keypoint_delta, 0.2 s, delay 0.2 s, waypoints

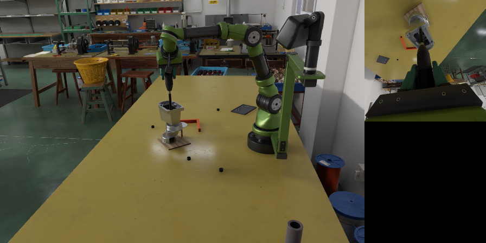R -70 301 1211, -10 82 57, -98 1 -19, 37. Camera 648, -1 39 92, 100 4 0

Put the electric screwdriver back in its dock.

R500496500490500499509500502
